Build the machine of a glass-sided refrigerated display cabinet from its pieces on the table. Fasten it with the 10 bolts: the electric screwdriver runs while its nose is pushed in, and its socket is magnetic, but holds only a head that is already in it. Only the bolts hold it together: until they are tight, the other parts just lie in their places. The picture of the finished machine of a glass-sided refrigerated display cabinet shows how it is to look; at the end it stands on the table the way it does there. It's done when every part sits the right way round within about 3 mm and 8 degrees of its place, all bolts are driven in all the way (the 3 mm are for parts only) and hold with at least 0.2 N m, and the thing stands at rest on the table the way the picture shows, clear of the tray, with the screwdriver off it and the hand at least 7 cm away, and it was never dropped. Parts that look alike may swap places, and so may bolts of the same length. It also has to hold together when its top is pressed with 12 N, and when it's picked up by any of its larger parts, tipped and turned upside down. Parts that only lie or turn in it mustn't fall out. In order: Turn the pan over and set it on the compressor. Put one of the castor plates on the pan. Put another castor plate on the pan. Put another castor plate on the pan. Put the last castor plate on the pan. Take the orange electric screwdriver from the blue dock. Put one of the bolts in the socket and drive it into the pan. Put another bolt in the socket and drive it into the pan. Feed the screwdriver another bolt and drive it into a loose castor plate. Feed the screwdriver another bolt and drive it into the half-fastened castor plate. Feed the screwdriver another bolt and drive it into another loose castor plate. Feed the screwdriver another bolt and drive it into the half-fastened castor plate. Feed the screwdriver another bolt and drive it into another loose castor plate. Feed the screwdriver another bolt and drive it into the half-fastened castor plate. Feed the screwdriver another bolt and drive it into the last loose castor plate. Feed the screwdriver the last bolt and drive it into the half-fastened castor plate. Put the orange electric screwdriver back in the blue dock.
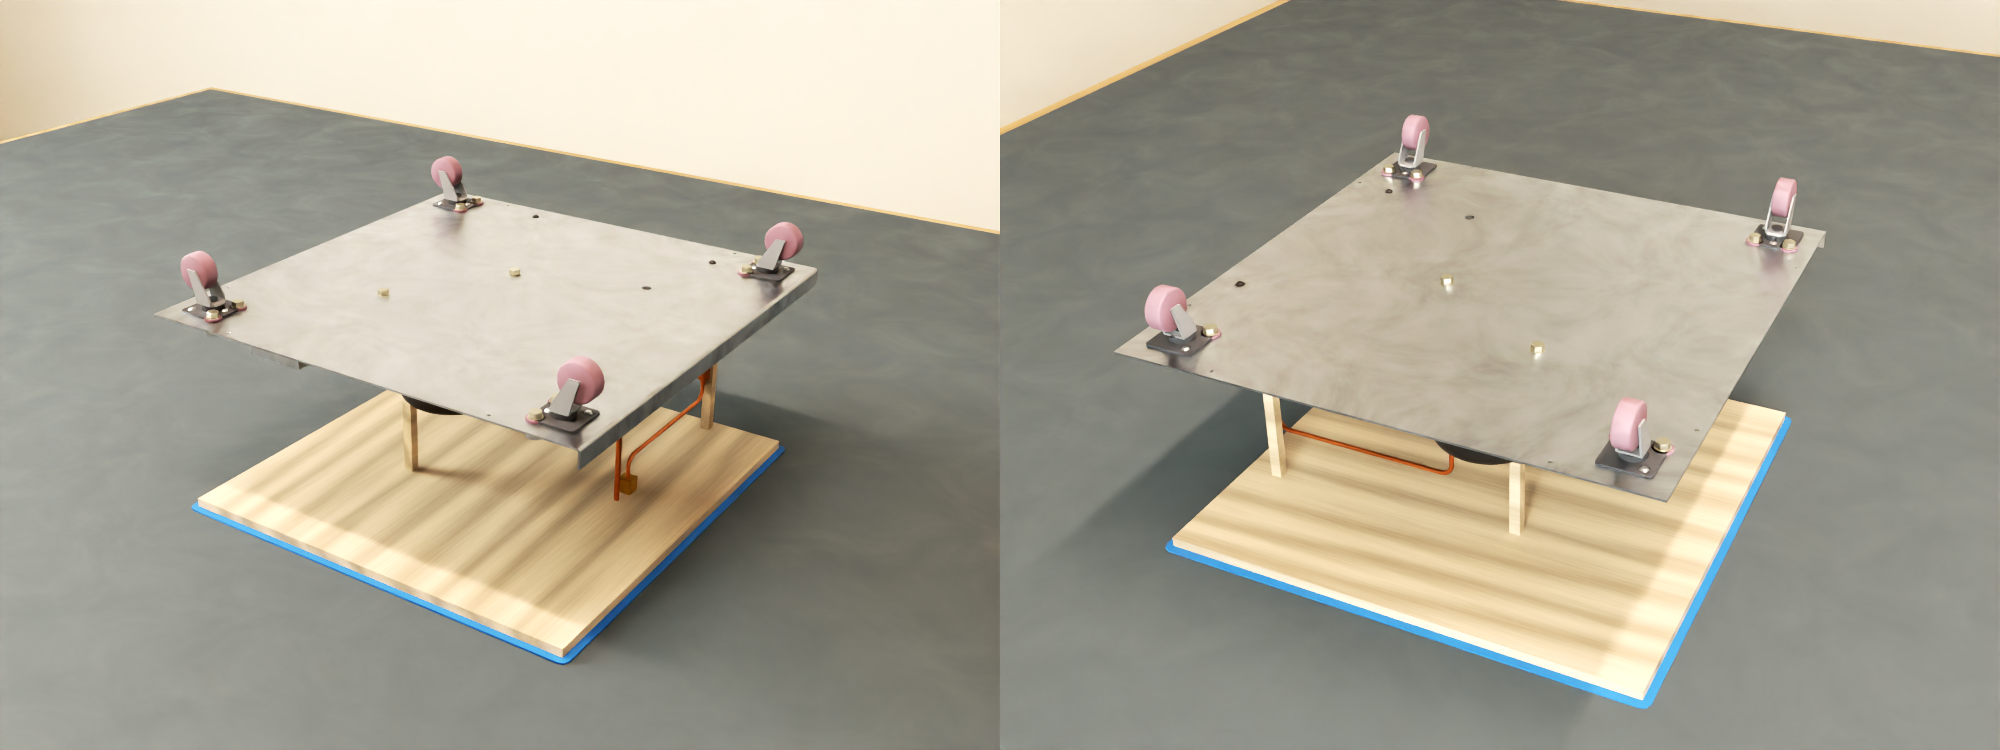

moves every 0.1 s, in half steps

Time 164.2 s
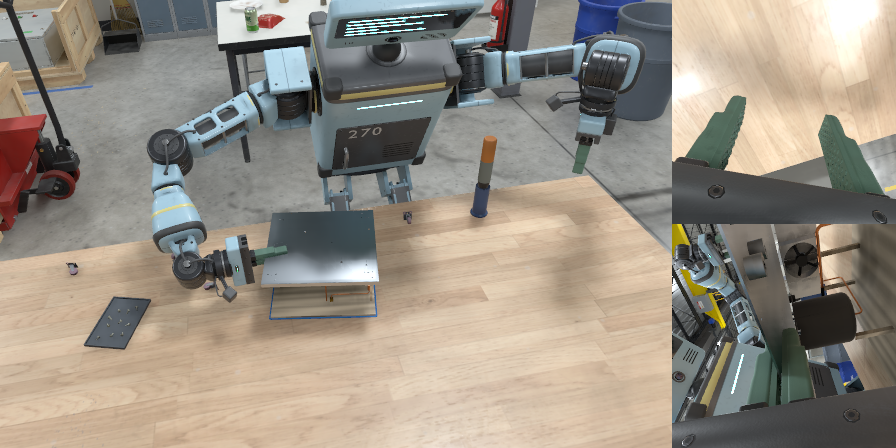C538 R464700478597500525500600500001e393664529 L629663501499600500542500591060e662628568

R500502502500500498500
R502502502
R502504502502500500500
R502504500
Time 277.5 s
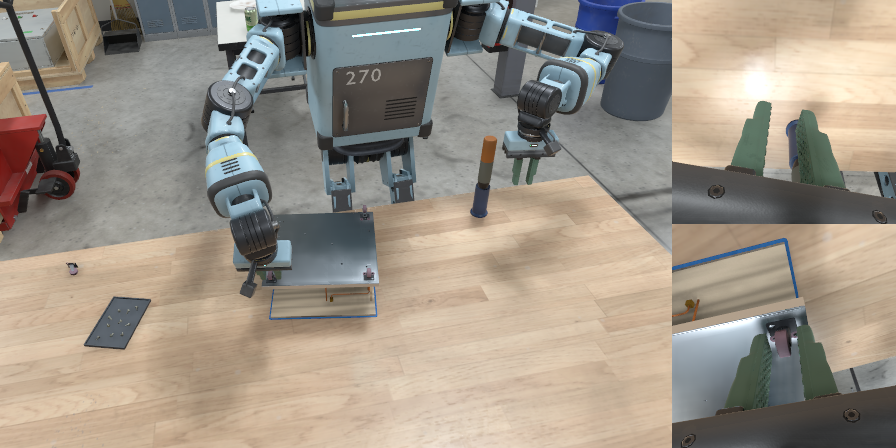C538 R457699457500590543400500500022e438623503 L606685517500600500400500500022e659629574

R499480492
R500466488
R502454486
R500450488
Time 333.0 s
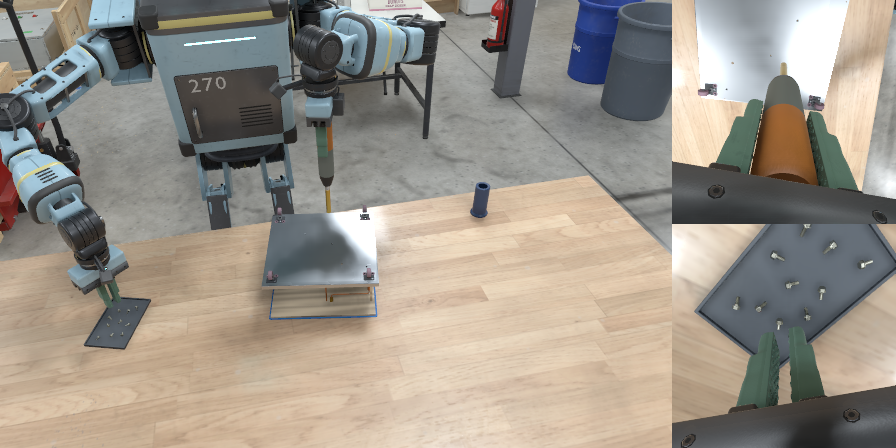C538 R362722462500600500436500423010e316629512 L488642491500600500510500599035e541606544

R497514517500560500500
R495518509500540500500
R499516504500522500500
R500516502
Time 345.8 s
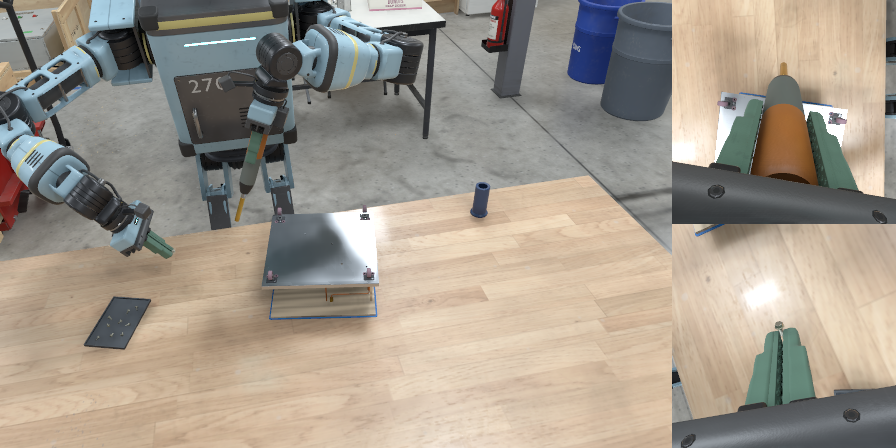C538 R400695475555582515504515401002e312630514 L448642486463592490508514599035e530612534

R564450520480462463500 L422504493493500521500
R542464511486476474500 L444508493494500515500
R525478506492488487500 L467512495498500511500
R513486504497496494500 L486510498
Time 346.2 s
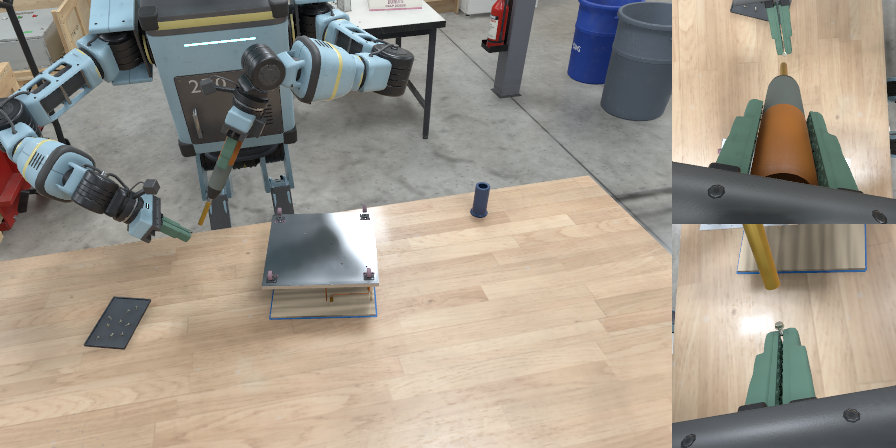C538 R410687478567572519526501403002e313633514 L435645485452587487506518598035e525617532

R506492501 L494506499
hold
hold
hold
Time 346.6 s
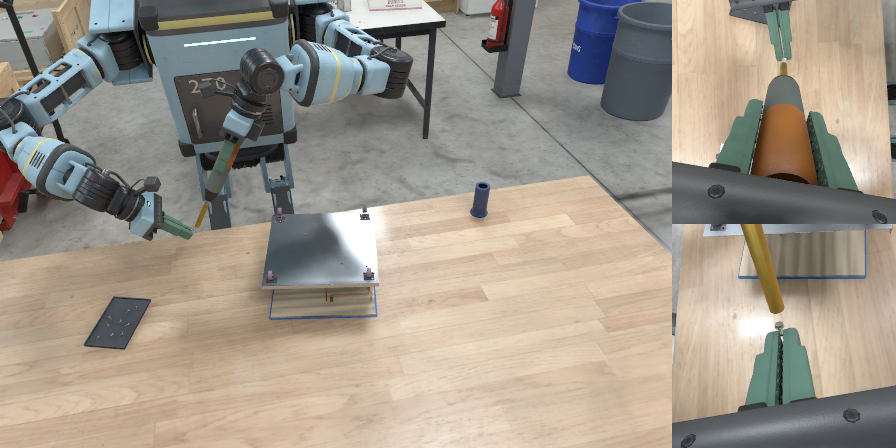C538 R411686478568571519526500403002e314633514 L434646485452587487506518598035e524618531

hold
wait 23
L496500501
L492502499
L490502500
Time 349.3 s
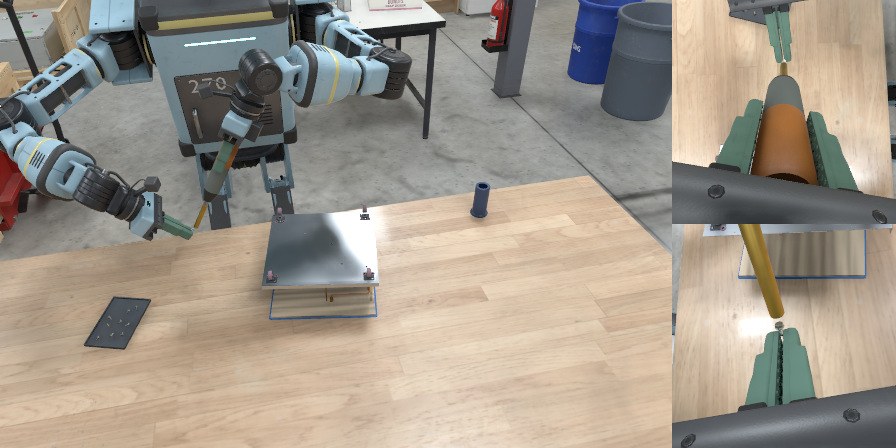C538 R411686478568571519526500403002e314633514 L433646484452587487506518598035e524618531

R498498500 L490500500
L494500499
L496500499
L498500500
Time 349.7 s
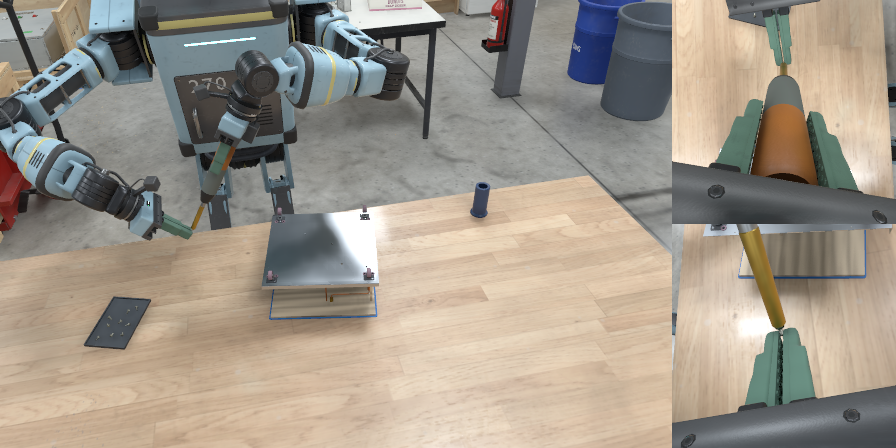C538 R411686478568571519526500403002e313633514 L432647484452587487506518598035e523618530

L501500504
L498498502
L498496498
L499496494
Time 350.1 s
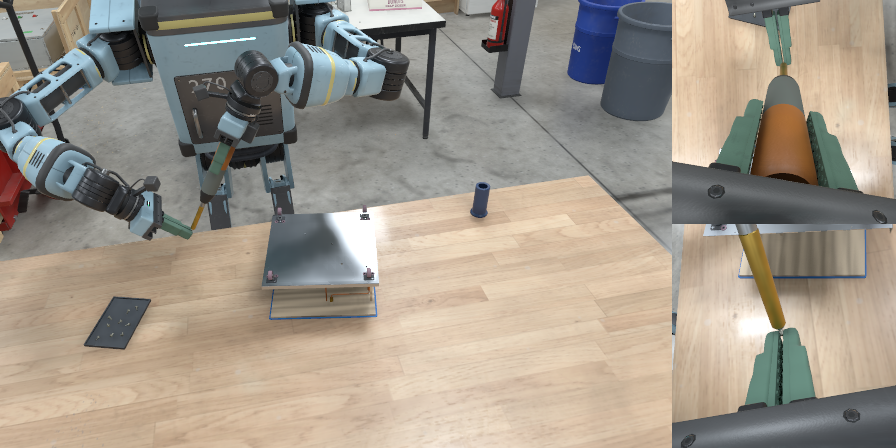C538 R411686478568571519526500403002e313633514 L432647484452587487506518598035e522618530

L503498493
L506500497501494504500
L506502501505486503500
L503502504513472504500
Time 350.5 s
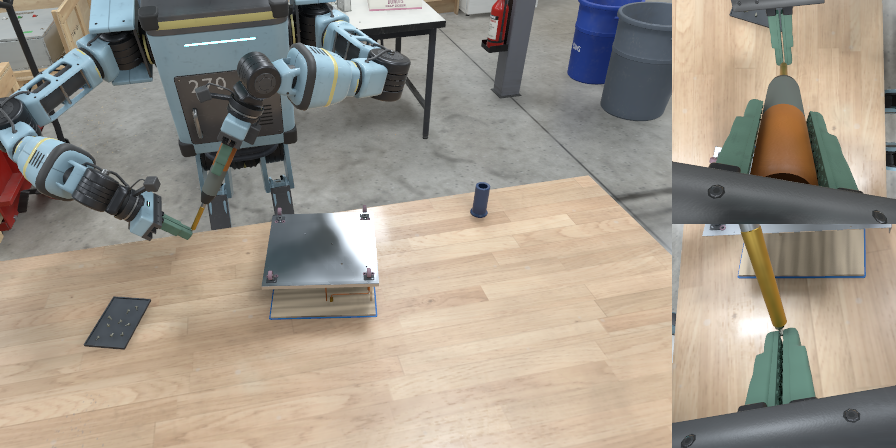C538 R411686478568571519526500403002e313633514 L432647484451586487499514599035e523619531

R500498502 L498498502523456506500
L498498498532446509500
L497498496534442509500
L499498496534440511500
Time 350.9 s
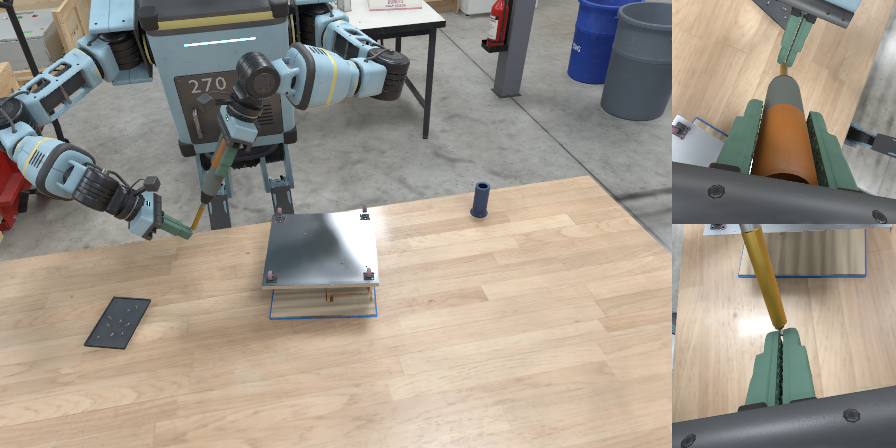C538 R411686478568571519526501403002e313633514 L432647483452587487459490591035e523618530

L503500495532440511500e502492502
L504502497534440511500
L504502501534440511500
R502500502500500500500 L502502502534440511500
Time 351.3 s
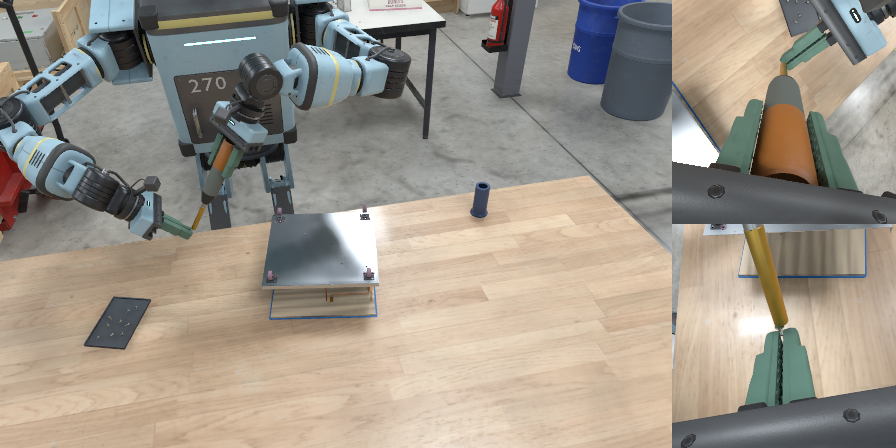C538 R411686478568571519526501403002e313633514 L433647483450586487426466559035e523617531

R502498500 L502500502534440511500
L500500500534440509500
L500500500534440511500
L502502500530448509500
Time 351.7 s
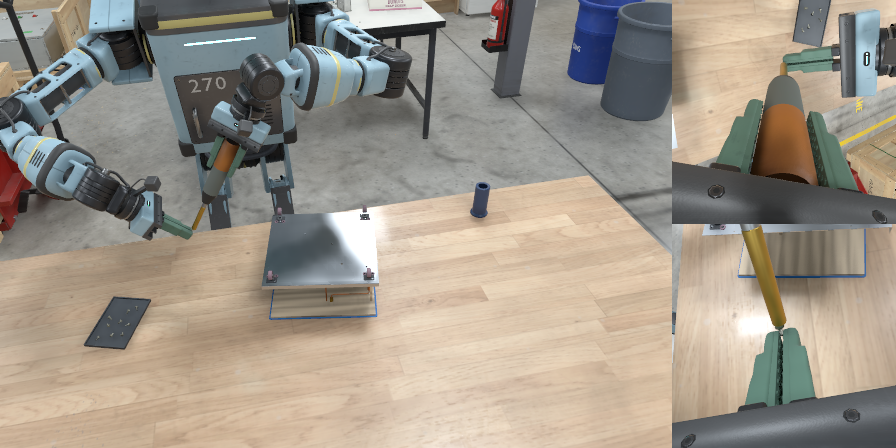C538 R411686478567572518526500403002e314632514 L434647483450586488413451512035e524617531

L502502500521460507500
L500500500513476504500
hold
hold
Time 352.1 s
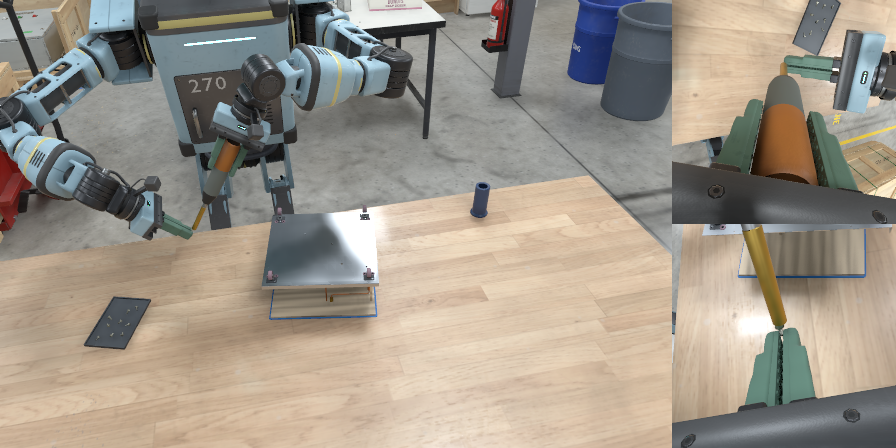C538 R411686478567572518526500403002e314632514 L434648483450586487414449495035e524617532

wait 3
L500498500
L502494502
L503490508498498500500
L504488512
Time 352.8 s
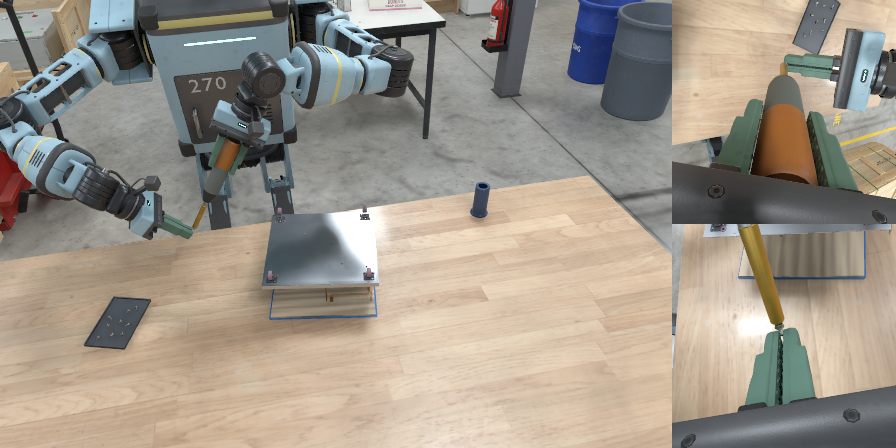C538 R411685478568571519526500403002e314632514 L434647484450586486414449495035e525617532

L504488512498498500500
L502492510
L499494506
hold
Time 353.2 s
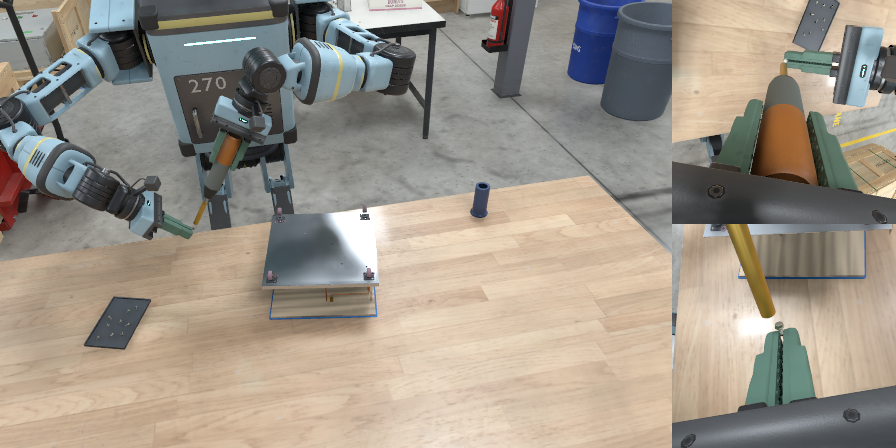C538 R411685478568571519526500403002e314632514 L435645486450586486414449494035e526616533

R500502500
L500498500
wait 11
L500498500
L499502496
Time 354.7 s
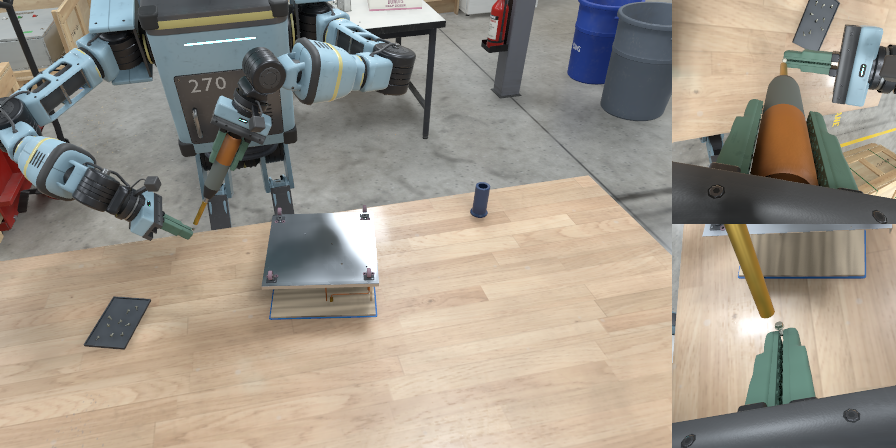C538 R411686478568571519526500403002e314633514 L435645486450586486414449494035e526616532

L497506494
L497506492
R498498500 L497502492
L497502496
